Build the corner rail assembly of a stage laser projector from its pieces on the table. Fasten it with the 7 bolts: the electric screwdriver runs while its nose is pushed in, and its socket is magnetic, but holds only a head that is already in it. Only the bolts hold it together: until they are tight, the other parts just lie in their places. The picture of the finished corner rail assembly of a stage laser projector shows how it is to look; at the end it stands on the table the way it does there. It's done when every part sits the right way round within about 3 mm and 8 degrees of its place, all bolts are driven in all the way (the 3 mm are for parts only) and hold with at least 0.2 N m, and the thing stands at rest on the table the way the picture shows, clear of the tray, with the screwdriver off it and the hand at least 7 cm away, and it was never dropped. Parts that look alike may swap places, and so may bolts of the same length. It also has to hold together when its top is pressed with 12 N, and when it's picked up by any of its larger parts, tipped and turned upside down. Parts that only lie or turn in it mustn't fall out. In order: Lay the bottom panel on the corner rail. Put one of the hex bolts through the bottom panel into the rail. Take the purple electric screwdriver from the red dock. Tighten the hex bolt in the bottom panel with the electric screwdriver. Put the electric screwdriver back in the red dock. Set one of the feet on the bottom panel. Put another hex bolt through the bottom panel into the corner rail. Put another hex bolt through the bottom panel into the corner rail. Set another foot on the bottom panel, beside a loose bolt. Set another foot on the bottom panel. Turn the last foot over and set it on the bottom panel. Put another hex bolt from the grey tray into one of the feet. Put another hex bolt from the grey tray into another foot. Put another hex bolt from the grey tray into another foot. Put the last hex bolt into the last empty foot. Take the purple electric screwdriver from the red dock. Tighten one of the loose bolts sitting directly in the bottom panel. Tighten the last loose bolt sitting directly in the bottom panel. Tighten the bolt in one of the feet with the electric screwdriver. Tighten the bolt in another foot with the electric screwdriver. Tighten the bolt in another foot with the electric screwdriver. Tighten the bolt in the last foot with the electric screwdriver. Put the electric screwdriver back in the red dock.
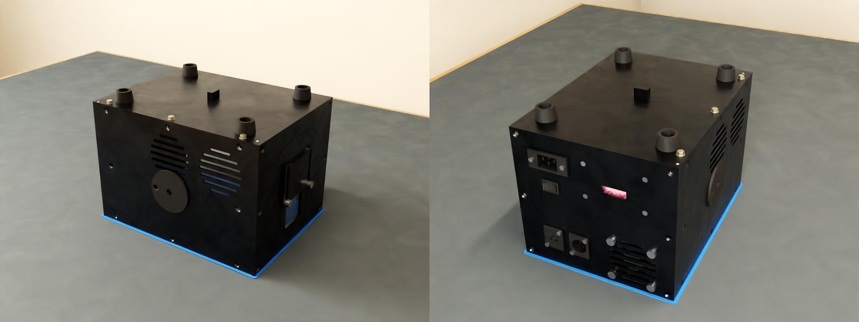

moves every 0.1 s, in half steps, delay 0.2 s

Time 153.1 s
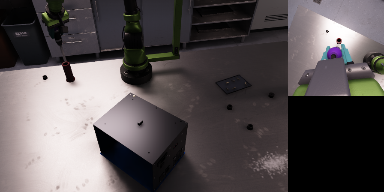C543 R396630498469587537575498566034e476572523

R491550518
R497556504
R498562496
R500564496
R502562499
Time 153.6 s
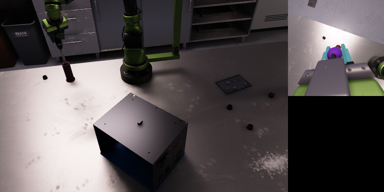C543 R391643508472587540580498560034e475571516

R501558502
R500552500
R499542498e492510444
R501530497
R502522499
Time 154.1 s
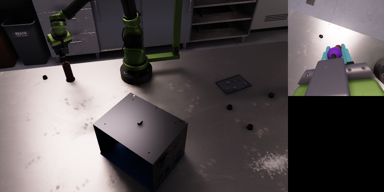C543 R391660508472587540580498560034e473572500

R503514501
R502508499
hold
R500502500
hold
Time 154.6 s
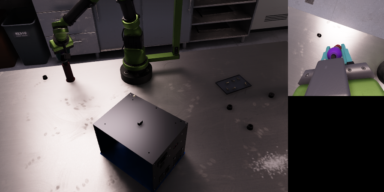C543 R391666508472587540580498560034e472574493

hold
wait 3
R499500498500500500536
hold
hold
hold
